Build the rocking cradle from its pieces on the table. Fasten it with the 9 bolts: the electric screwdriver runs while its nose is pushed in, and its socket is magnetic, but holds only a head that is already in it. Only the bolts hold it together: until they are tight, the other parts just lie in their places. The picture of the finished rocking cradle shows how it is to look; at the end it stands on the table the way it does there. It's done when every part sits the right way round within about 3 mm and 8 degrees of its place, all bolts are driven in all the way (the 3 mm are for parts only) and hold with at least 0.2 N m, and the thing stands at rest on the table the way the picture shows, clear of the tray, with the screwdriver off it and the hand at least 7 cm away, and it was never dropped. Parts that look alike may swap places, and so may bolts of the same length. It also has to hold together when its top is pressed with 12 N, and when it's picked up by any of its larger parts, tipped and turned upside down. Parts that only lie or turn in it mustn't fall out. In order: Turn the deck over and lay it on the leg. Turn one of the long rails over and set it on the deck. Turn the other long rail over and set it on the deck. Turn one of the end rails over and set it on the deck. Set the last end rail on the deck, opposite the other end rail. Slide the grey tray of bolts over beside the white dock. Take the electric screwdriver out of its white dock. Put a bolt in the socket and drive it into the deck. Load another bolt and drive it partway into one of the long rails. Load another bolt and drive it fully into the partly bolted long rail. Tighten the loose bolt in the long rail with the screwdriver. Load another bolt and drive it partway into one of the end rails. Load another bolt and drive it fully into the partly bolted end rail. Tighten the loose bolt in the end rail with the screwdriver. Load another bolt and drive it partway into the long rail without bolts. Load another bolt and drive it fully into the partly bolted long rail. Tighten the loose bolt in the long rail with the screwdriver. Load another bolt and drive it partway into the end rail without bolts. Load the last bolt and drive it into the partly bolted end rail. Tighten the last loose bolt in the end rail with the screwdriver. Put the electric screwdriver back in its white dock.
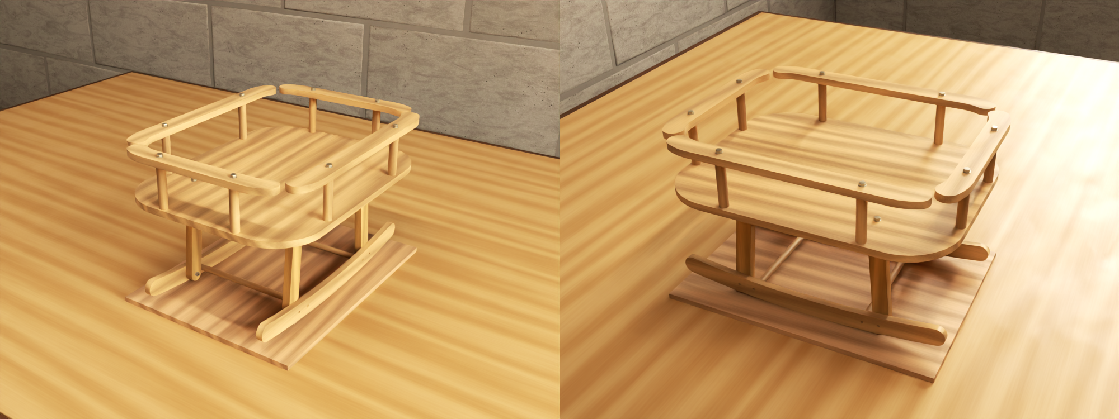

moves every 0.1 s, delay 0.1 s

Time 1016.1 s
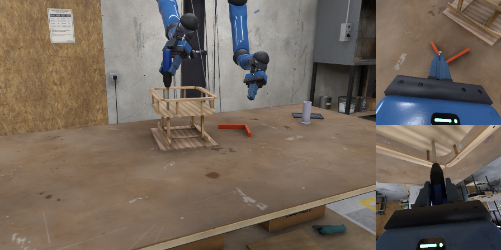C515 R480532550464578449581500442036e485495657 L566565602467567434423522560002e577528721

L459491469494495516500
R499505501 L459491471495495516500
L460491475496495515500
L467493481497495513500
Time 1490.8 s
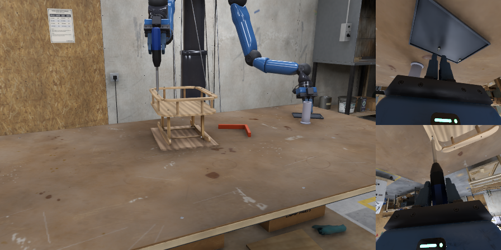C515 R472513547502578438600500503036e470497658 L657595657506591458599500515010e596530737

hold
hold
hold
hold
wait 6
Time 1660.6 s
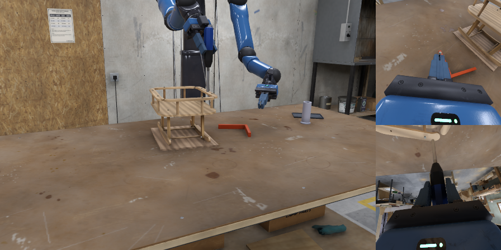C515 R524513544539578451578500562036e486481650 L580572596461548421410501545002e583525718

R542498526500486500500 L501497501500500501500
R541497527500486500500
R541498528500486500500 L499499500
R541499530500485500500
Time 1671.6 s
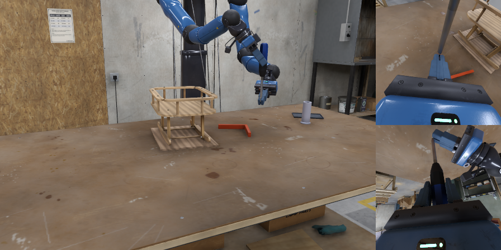C515 R581527594562578492513500599036e506497667 L580569595463548421409500543002e583526719

L500497500
hold
L499497500
L499497501
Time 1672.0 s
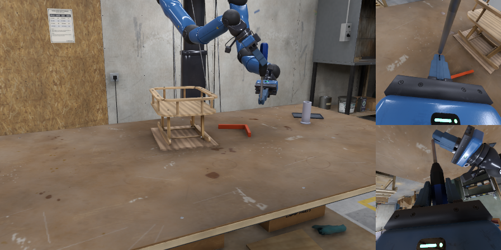C515 R581527594562578492513500599036e506496667 L580568595463548421409500543002e583526719

L499496501
hold
hold
hold
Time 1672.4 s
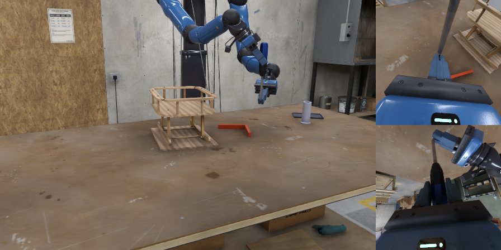C515 R581526594562578492513500599036e506496667 L580568595463549421409500542002e582526719

hold
hold
hold
hold
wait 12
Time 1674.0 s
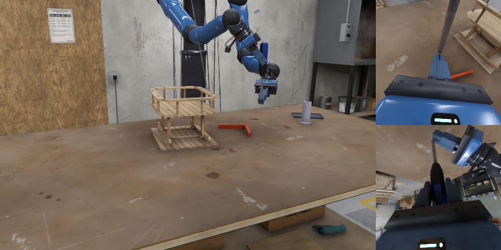C515 R581526594562578492513500599036e506496667 L580568595463549421409500542002e582526719

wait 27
L500499500
L500500500500499500500
L500501500500498499500
hold
L500500501
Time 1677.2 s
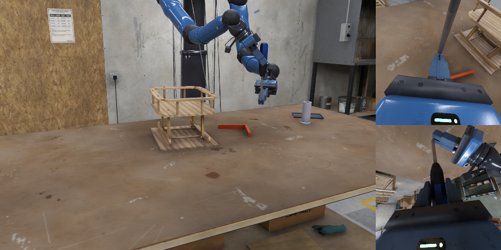C515 R581527594562578492513500599036e506497667 L580568595465549420409501541002e582526719

hold
L500499501
hold
L500498501
hold
L500498501
L500497501
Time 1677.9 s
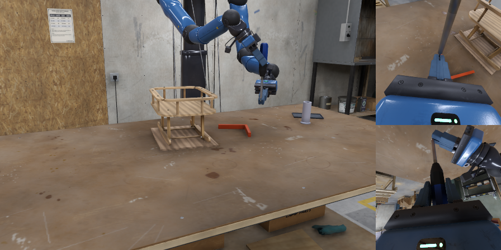C515 R581527594562578492512500599036e506497667 L580568595465549420409501541002e582526719

hold
L499497501
hold
hold
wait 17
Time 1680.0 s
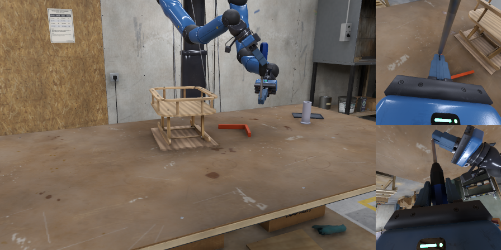C515 R581527594562578492513500599036e506496667 L580568595465549420409501541002e582526720

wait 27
L500498501
L500500501500499501500
L500501502501499501500
L499501502
L499501501
L500500501
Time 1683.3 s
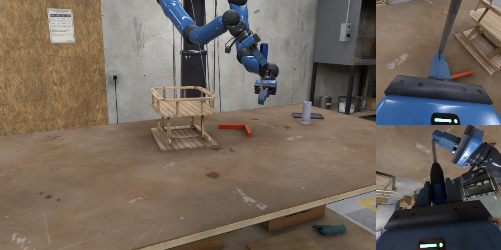C515 R581527594562578492513500599036e506497667 L580569595465550421408500540002e582526720

hold
L500499501
L500498501
hold
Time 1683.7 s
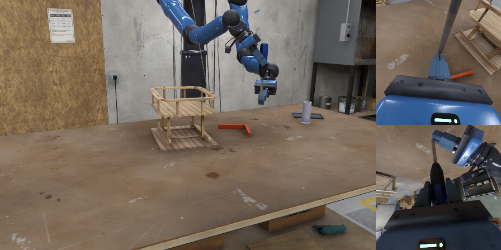C515 R581527594562578492513500599036e506497667 L580568595465550421408500540002e582526720

L500498501
L500498501
L500497500
L500497500
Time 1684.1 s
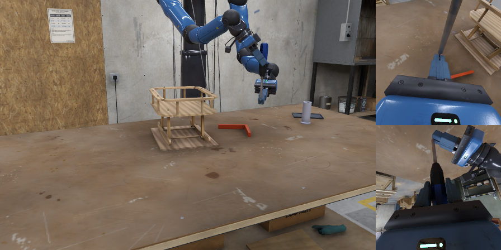C515 R581527594562578492512500599036e506496667 L580568595465550421408500540002e582526720

L500497500
hold
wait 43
L500498501
L500499501501500499500
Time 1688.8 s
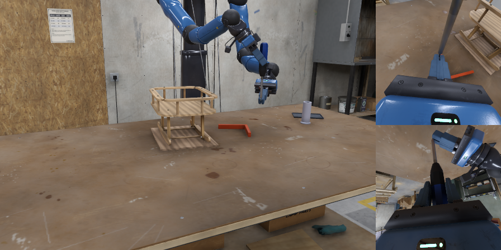C515 R581527594562578492513500599036e506497667 L580568595465550421408500540002e582526719

L501500501
L500501501
L500502501
L499502501
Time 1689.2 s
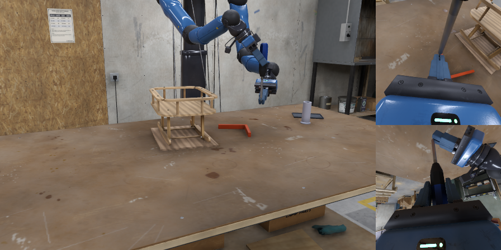C515 R581527594562578492513500599036e506497667 L580568595466551421408500540002e582526719

L499502501
L499502501
L500502501
L500503501
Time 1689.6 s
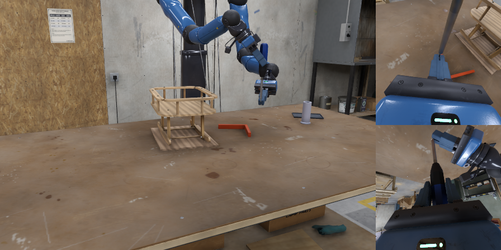C515 R581527594562578492513500599036e506497667 L580569595466551421408500540002e582526719

hold
hold
hold
hold
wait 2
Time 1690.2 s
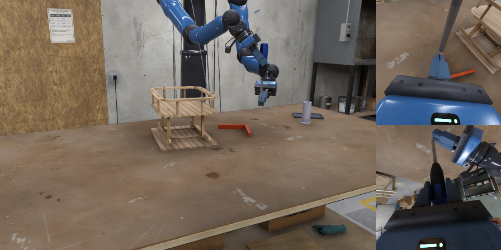C515 R581527594562578492513500599036e506497667 L580570595466551421408500540002e582526719

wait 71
L500497500500502500500
L500495500500503500500
hold
L500497501499501500500
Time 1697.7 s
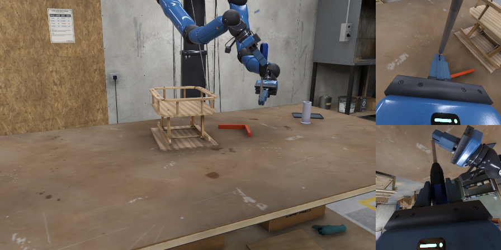C515 R581527594562578492513500599036e506497667 L580569595464551422409500542002e583525718

hold
L500498501
hold
L500498501
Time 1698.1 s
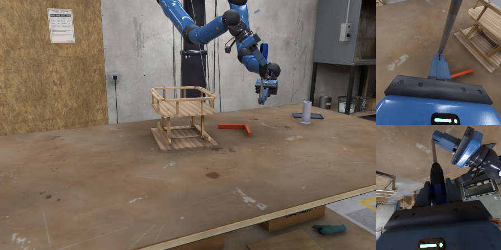C515 R581527594562578492513500599036e506497667 L580568595463551422410501543002e583526718

hold
L500498501
L500497501
hold
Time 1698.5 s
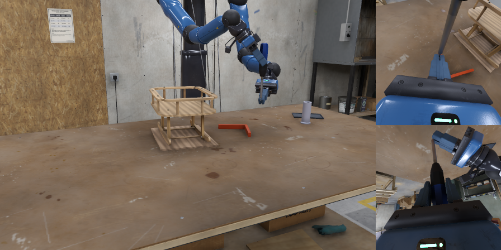C515 R581527594562578492512500599036e506496667 L580568595463551422410500543000e583526719

hold
hold
hold
hold
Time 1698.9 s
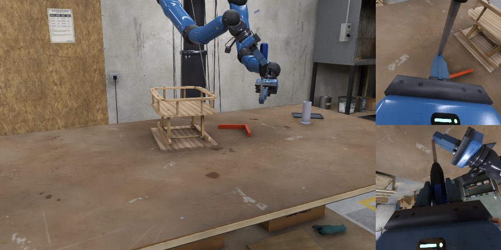C515 R581527594562578492513500599036e506497667 L580568595463551422410500543000e583526719

hold
hold
hold
hold
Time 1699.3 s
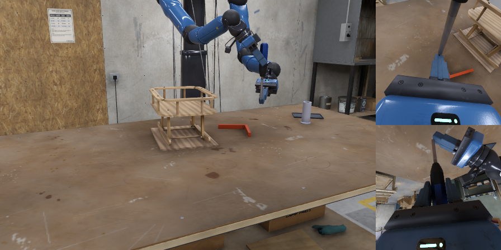C515 R581527594562578492513500599036e506497667 L580568595463551422410501543000e583526719

hold
hold
hold
hold
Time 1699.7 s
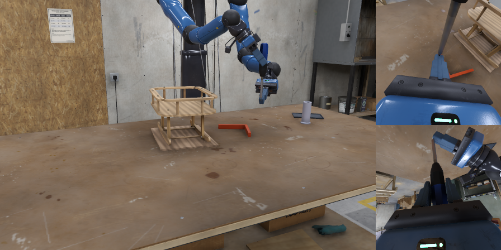C515 R581527594562578492513500599036e506497667 L580568595463551422410500543000e583526719

hold
hold
hold
hold
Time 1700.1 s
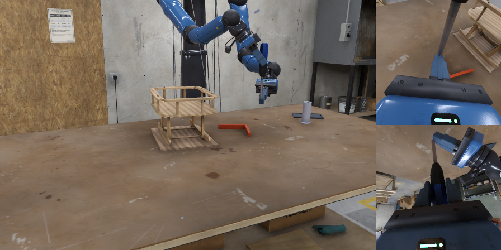C515 R581527594562578492513500599036e506497667 L580568595463551422410500543000e583526719

hold
hold
hold
hold
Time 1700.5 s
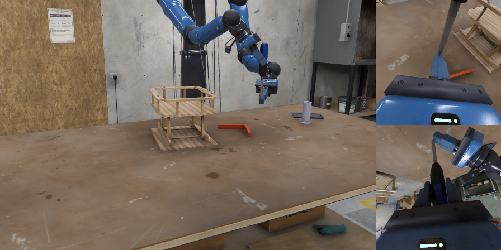C515 R581527594562578492513501599036e506497667 L580568595463551422410500543000e583526719

hold
hold
hold
hold
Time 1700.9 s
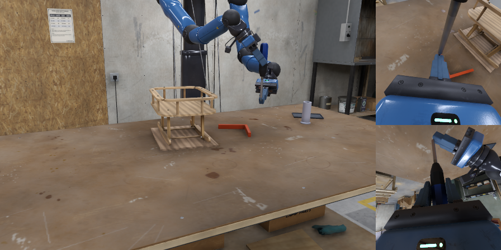C515 R581527594562578492512500599036e506496667 L580568595463551422410500543000e583526719

hold
hold
L499498501
hold
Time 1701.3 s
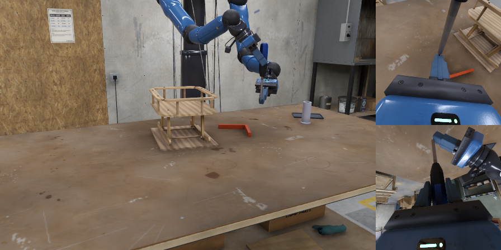C515 R581527594562578492512500599036e506497667 L580568596463551422410500543000e583526719

hold
L500499500500500500514
L500499500500500500510
hold
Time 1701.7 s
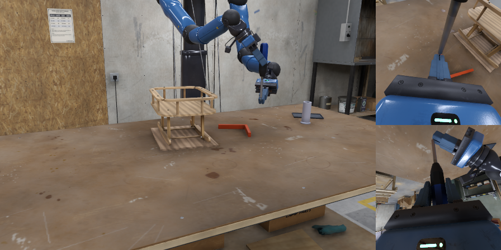C515 R581527594562578492512500599036e506497667 L580568595463551422410500543008e583526718

hold
hold
hold
hold
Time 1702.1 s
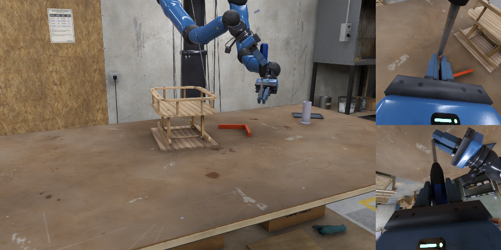C515 R581527594562578492513500599036e506497667 L580568595463551422410500543010e583526719

R499492500 L502502504
R499486500 L504506509
R497479497500501500500 L506510516
R494473492500504500500 L509514521
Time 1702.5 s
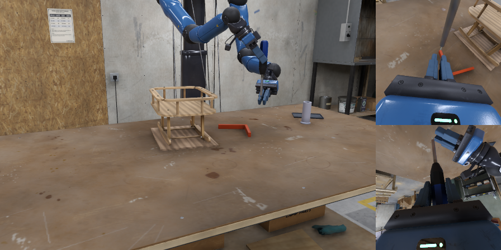C515 R581522593562578492513500599036e506495666 L582570599463551422410500543010e583527722

R484471481500508500500 L509516521
R473473470501513501500 L508514519
R465479464501516501500 L504508511
R461485464500517500500 L501503504
